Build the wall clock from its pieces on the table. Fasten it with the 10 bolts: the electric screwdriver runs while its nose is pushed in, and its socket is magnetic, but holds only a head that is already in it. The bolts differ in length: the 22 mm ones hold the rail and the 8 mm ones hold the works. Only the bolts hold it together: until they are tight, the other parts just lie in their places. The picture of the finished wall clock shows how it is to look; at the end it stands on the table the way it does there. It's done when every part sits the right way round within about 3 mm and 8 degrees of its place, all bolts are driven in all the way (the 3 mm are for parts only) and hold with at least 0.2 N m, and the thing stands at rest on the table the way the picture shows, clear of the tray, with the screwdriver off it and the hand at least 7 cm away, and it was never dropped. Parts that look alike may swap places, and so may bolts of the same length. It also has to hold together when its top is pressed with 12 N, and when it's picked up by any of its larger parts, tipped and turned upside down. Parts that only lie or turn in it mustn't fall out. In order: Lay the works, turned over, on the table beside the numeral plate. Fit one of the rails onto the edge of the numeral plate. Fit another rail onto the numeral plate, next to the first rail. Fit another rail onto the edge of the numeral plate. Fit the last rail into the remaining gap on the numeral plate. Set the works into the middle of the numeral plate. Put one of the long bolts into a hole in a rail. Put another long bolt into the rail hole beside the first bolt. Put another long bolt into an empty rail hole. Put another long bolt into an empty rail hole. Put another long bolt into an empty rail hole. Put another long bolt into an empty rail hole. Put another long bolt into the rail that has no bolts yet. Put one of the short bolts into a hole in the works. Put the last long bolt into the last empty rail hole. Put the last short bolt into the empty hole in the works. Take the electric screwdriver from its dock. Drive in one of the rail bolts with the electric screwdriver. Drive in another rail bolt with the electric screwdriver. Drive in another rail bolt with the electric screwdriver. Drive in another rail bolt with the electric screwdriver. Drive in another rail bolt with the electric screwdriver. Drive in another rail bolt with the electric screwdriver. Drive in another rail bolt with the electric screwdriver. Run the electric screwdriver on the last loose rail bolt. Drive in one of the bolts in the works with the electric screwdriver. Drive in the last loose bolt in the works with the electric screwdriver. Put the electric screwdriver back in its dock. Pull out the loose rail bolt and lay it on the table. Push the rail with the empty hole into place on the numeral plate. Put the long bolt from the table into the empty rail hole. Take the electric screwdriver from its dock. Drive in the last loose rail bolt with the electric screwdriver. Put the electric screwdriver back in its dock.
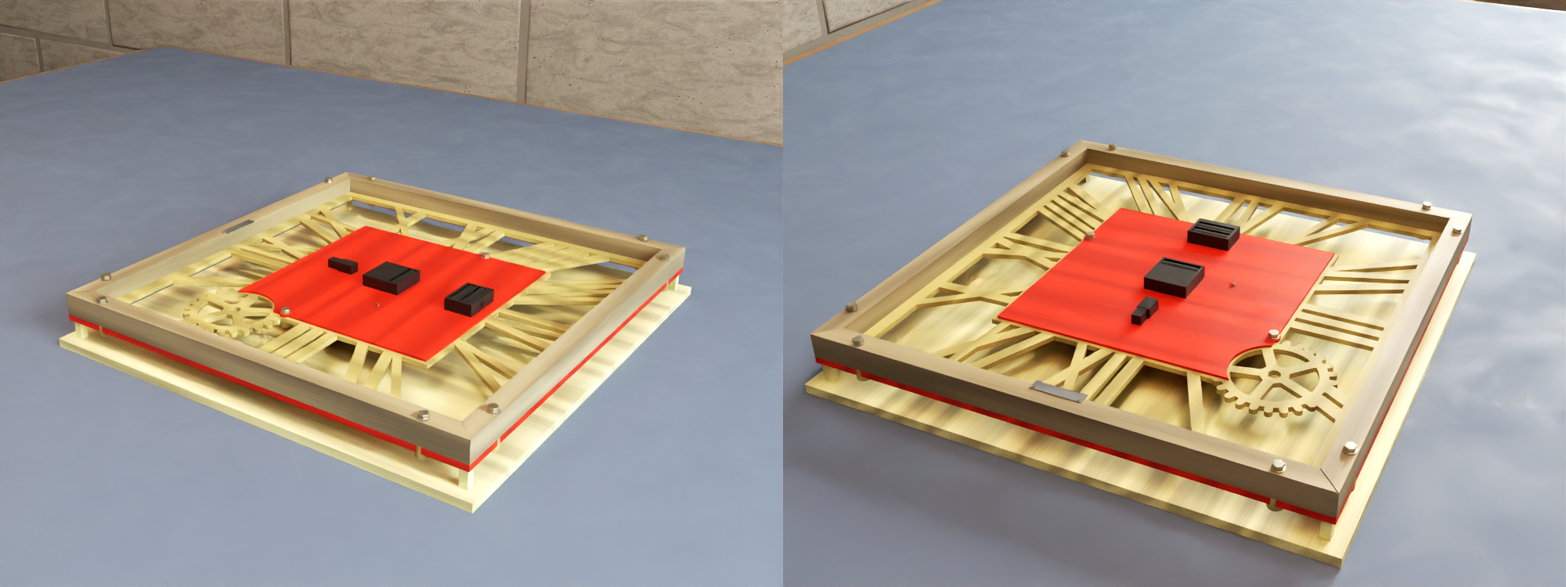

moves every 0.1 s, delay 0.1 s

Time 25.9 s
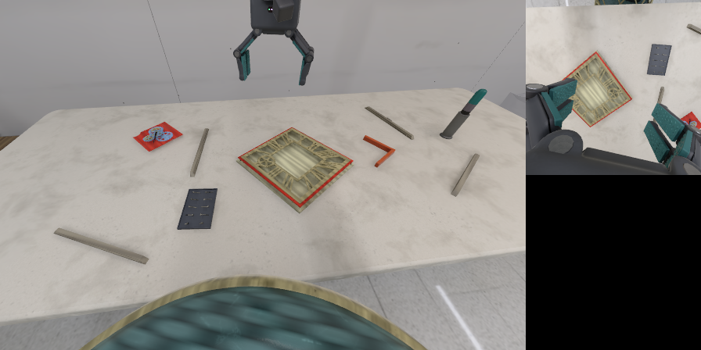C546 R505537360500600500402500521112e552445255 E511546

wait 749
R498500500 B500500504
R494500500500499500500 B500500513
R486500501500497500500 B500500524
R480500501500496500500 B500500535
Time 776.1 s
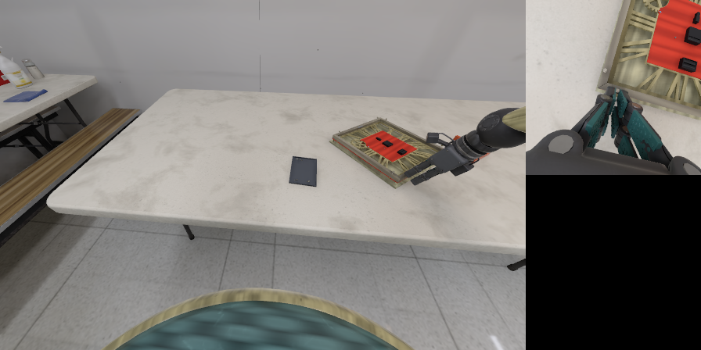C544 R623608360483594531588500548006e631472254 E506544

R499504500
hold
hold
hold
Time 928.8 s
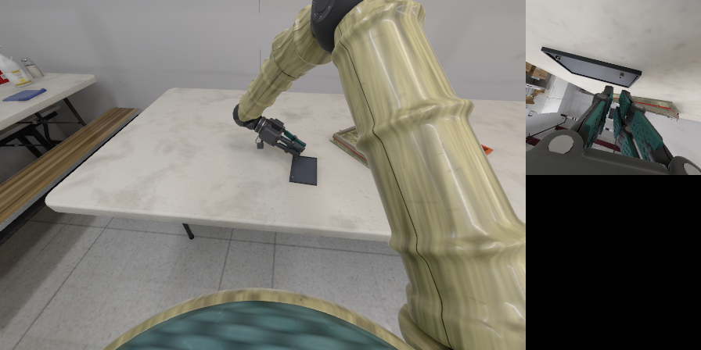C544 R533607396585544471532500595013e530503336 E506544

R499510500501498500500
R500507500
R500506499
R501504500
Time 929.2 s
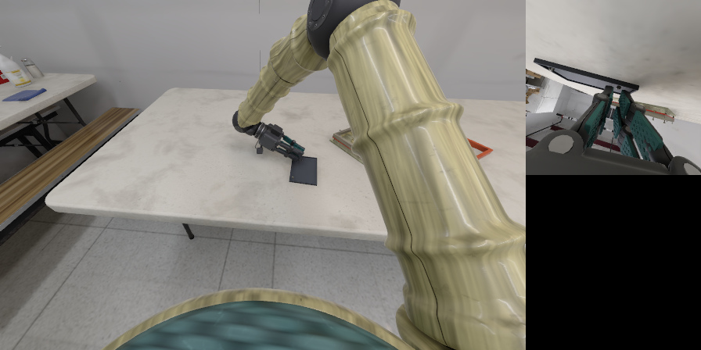C544 R533612396586544473530500595013e529505336 E506544

hold
hold
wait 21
R500501500500500500494
R500501500500500500494
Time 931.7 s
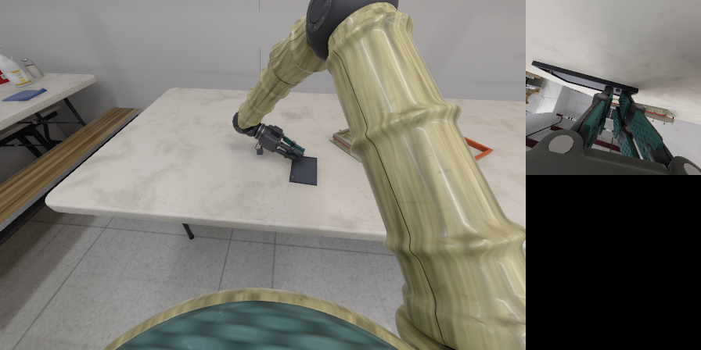C544 R533612396586544473530500595013e529505336 E506544

R500501500500500500494
R500499500
hold
R500501500
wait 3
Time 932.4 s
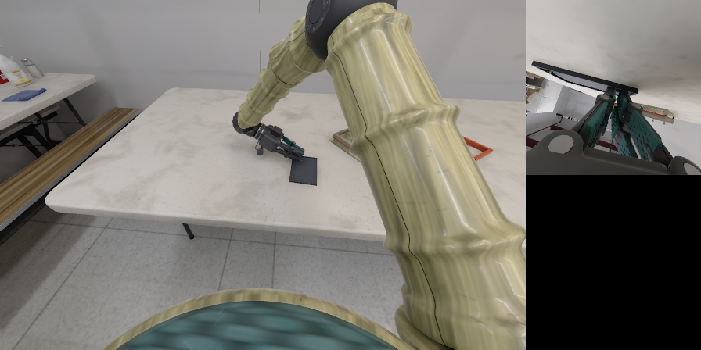C544 R533612396586544473530500595007e529505336 E506544

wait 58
R500500500
R500492499e504496499
R501482499
R510471499503501501500
R521465499506502503500e522469483
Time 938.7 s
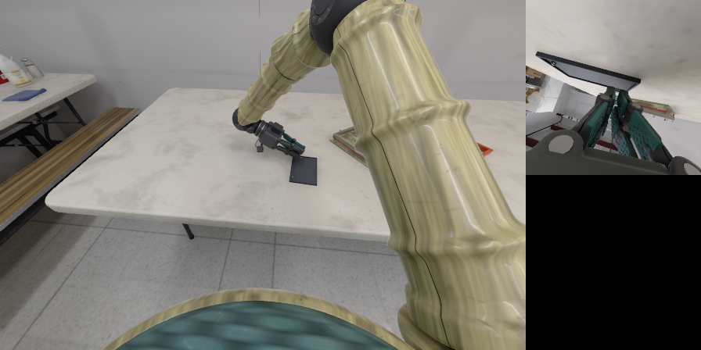C544 R534605396585545474530498595007e531500333 E506544

R534472499511503506500
R544486499514504508500e542468481
R549494497515505509500
R552495497516506509500e549473479
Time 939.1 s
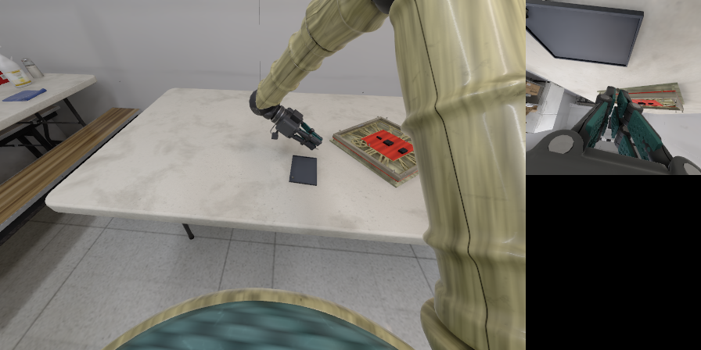C544 R552598395579558479536484592007e547486325 E506544

R553495497516506510500
R552497497515506510500e533475474
R550496498515506510500e510473470
R548493498515507510500e496473469
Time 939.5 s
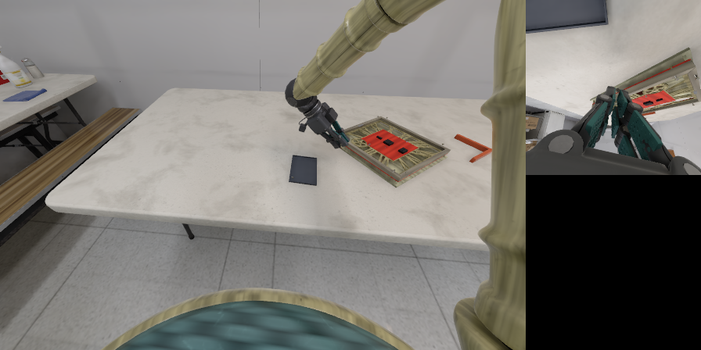C544 R575596394568572487548469582007e560475314 E506544

R548493497514507511500e492476471
R549495496514507511500e493480475
R549496497514508511500e497484480
R549496498513508511500e501489485
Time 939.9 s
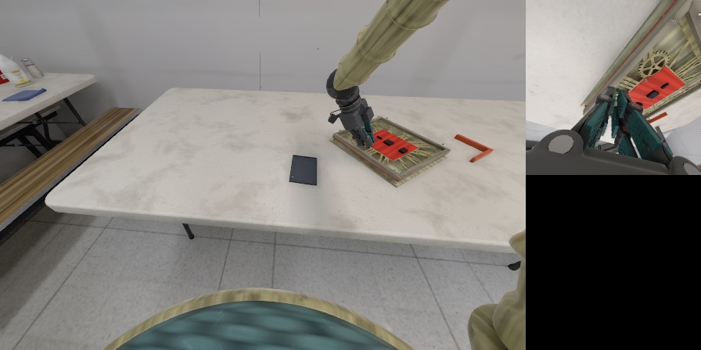C544 R596594392554584497563462568007e558467304 E506544

R550496499513509511500e506492488
R550496498513509511500e512493489
R549495498512509512500e520495490
R549494499511509512500
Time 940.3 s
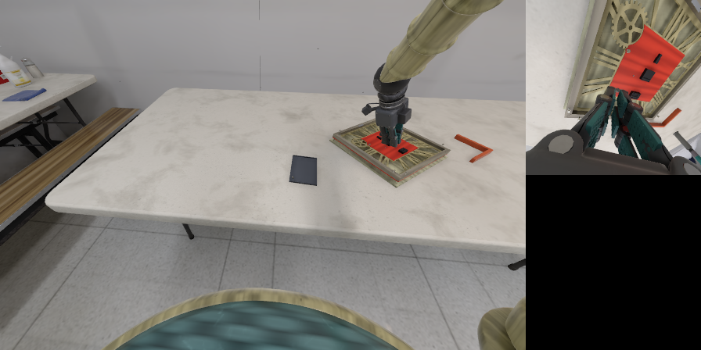C544 R618593391539592507577463551007e564464299 E506544

R551493499511509512500
R553492496511509513500
R550492495510509513500
R547493496510510513500e566506472
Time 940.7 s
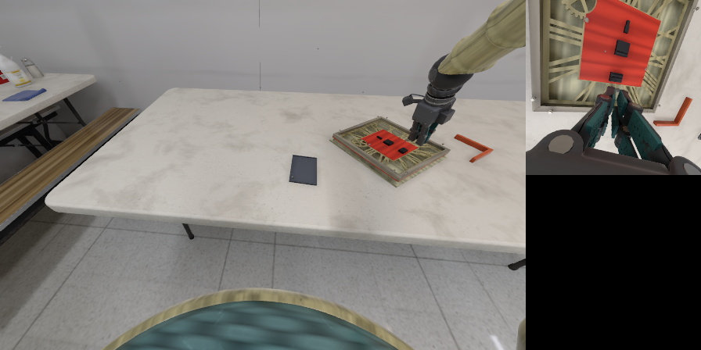C544 R639590389523596518590472534007e590464289 E506544

R548495497509510513500
R551496496509509514500
R551497496508509514500e566522469
R549497497507509514500
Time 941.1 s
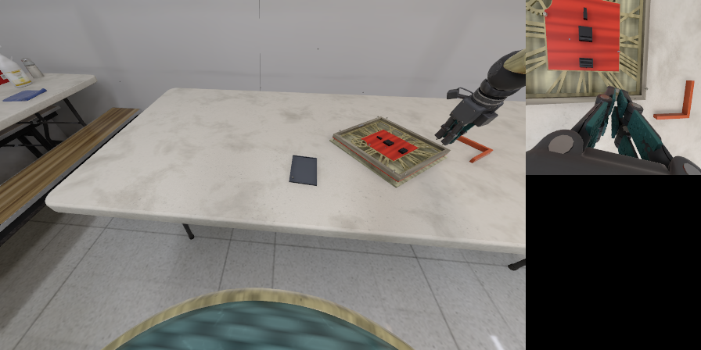C544 R661588388506596528598488518007e618471276 E506544

R541500498506508512500
R530504499505506508500
R516506499503503504500
R506507499
